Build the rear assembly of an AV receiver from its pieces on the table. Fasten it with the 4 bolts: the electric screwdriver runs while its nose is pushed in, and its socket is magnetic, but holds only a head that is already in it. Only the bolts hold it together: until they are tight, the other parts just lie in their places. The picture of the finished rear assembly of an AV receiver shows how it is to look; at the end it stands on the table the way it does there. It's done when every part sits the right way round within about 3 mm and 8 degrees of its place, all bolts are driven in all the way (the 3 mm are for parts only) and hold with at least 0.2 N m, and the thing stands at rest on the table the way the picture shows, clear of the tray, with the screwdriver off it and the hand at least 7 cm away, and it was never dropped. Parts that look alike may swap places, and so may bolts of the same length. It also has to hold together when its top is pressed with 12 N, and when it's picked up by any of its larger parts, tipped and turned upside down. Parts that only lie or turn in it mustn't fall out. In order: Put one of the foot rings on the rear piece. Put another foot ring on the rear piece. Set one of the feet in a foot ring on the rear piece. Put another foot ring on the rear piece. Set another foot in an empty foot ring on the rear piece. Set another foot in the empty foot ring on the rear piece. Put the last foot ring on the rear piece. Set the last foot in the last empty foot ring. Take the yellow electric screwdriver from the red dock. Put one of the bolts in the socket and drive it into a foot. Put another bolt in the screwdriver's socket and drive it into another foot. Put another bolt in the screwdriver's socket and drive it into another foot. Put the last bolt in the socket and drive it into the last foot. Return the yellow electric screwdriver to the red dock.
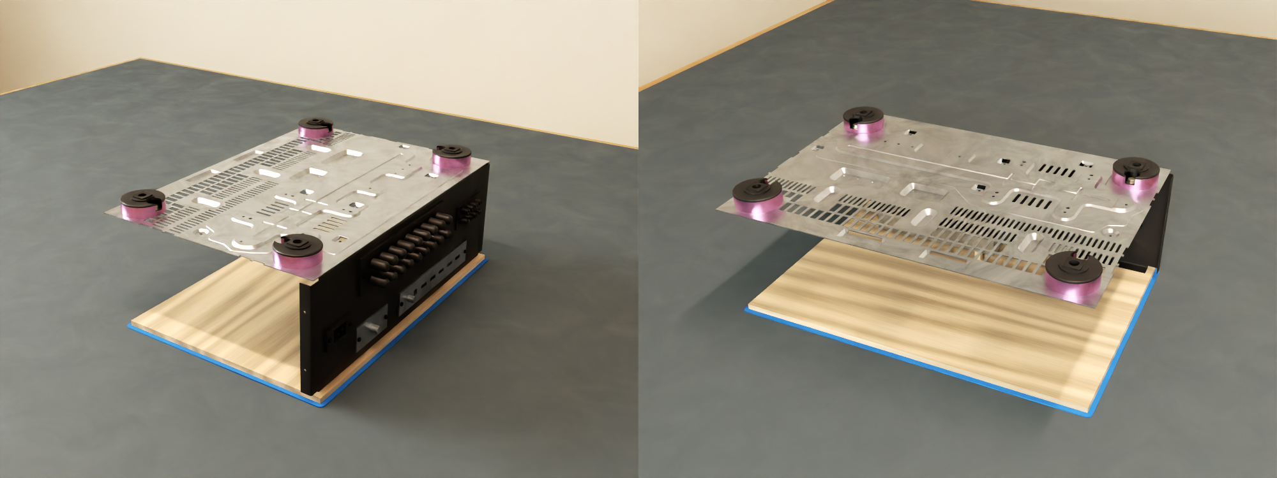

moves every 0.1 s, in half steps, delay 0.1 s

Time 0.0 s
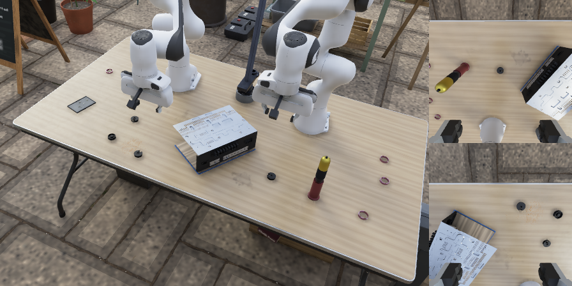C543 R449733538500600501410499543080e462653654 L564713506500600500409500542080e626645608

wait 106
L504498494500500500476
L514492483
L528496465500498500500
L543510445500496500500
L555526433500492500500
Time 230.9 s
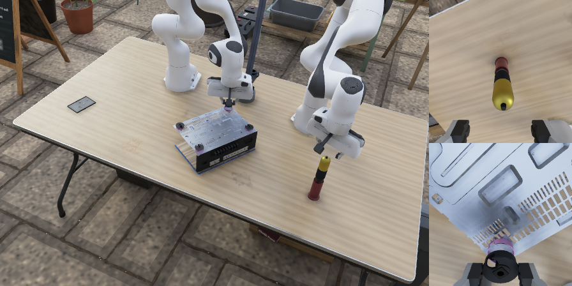C543 R529775603499600501400499509036e479647675 L613746498500600500429500571064e643646604

hold
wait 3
L500502500
hold
hold
hold
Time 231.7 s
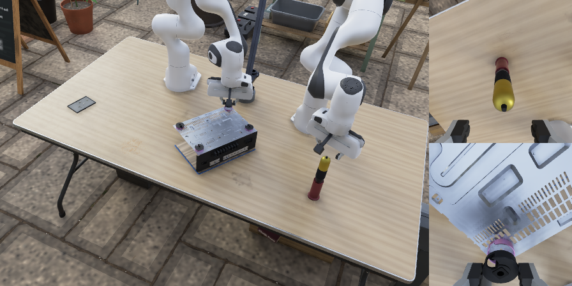C543 R529775603499600501400499509036e479647675 L613746498500600500430500571064e643646603

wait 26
R498502501498500501500
R499506503489502500500
R498510505483504501500
R499512507483502501500
R501510506487502501500
R501508506492500501500
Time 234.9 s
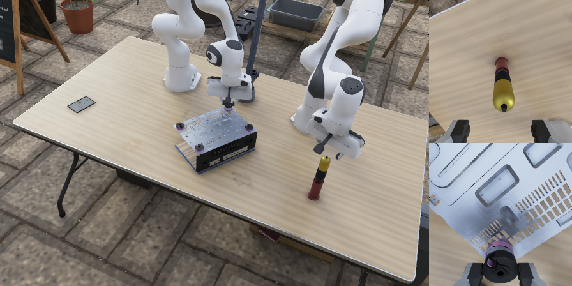C543 R529777604498600490401499511036e480647676 L613746498500600500430500571064e643646603

R501506506496500500500
R501508502
R500508500
hold
R500502500
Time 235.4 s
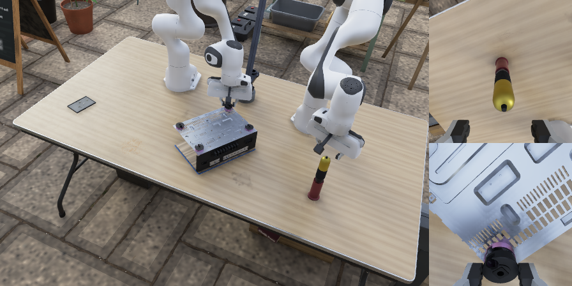C543 R529778605498599488401499512036e479647674 L613746498500600500430500571064e643646603

R500502500
R501502502
hold
hold
R499502503504500500500
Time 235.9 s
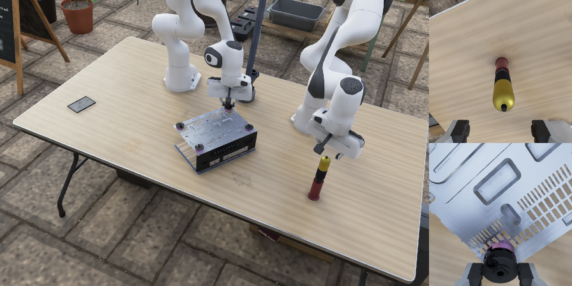C543 R529779605498599488401499512036e479647674 L613746498500600500430500571064e643646603

R498504501511500500500
R500504500513500499500
R501504497513500499500
R500504500513500499500
R500506500513500499500
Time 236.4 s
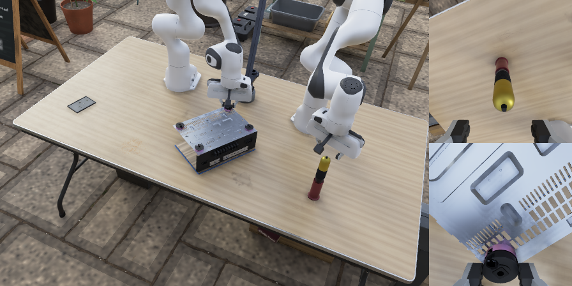C543 R529780605499600497401499511036e479647671 L613746498500600500430500571064e643646603

hold
R499502498
hold
hold
hold
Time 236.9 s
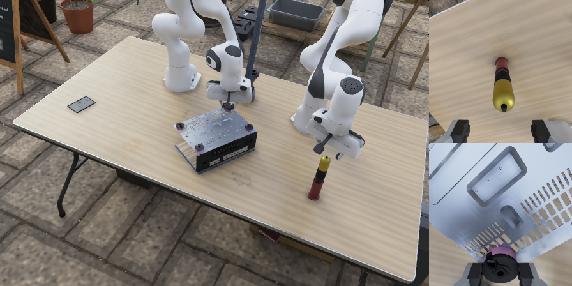C543 R529781605499600501401499511036e478648669 L613746498500600500430500571064e643646603

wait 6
R500502500500500500514
R500502500500500500512
R500500500
hold
hold
R500488500
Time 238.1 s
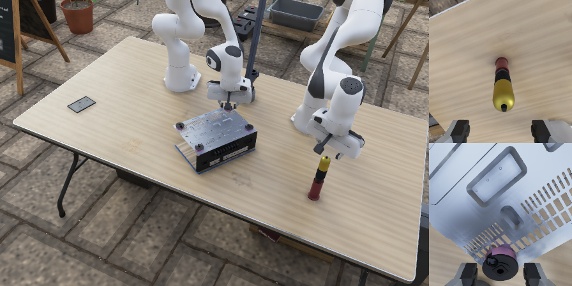C543 R529781605499600501401499511048e478648669 L613746498500600500430500571064e643646603

R500472500
R502462499
R501462502
R500468500
R502476499
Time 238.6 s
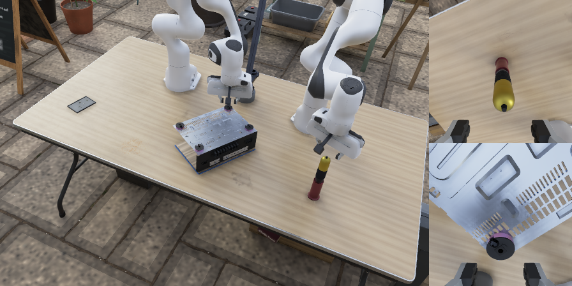C543 R529772605500600501401500511048e480646680 L613746498500600500430500571064e643646603

R502488499
hold
hold
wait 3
R500498500
hold
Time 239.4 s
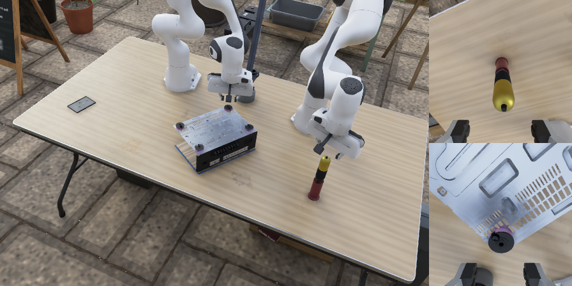C543 R529771605499600501401499511048e481646682 L613746498500600500430500571064e643646603

hold
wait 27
L502512505
L505528511
L507542515
L504548514
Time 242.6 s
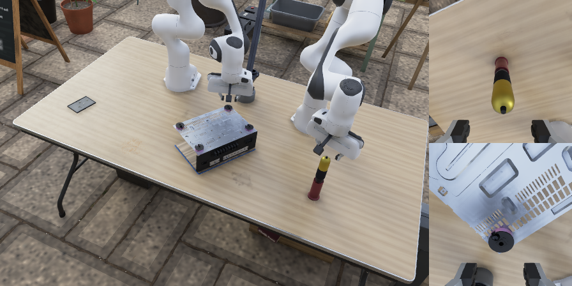C543 R529771605499600501401499511048e481646682 L614750500500600500430500571064e642646603

L502550510
L500546504
L500538500498500501500
L500530500
L500522500
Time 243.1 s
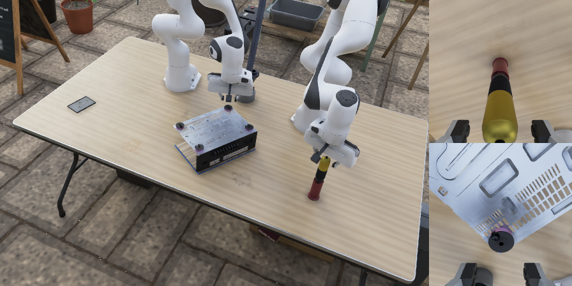C543 R529771605499600501401499511048e481646682 L614761501500600500430500571064e636646598

L502516499
L502510499
hold
hold
L500498500500500500460
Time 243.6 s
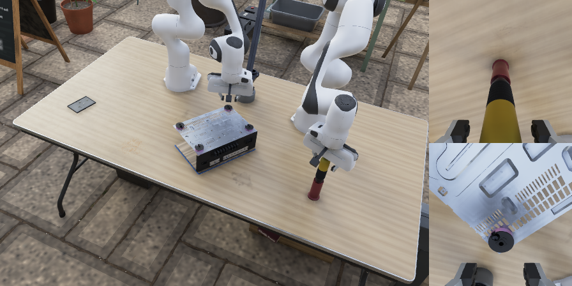C543 R529771605499600501401499511048e481646682 L614764501500600500430500571064e634646597

L500498500500500500460
L500500500500500500460
hold
L500500500500500500460
L500500500500500500463
hold
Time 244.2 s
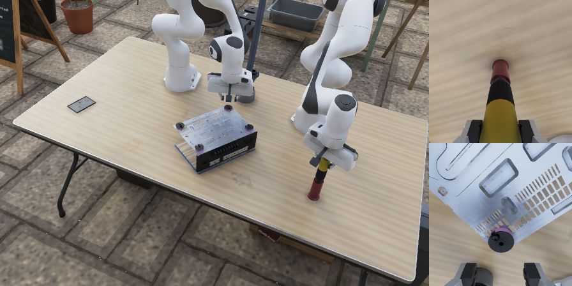C543 R529771605499600501401499511048e481646682 L614764501500600500430500571037e634646597

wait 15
R497500499500500500461
R488488492
R473476484
R449474470500502500500
R425480461500504500500
R409486453500506500500
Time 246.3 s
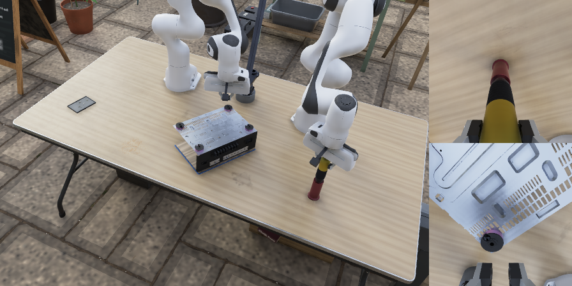C543 R524767602499600501401499511009e480646685 L614764501500600500430500571037e634646597

R404490453
R399494456501506502500
R396498459501508502500
R395502462500508500500
R395504466500506500500
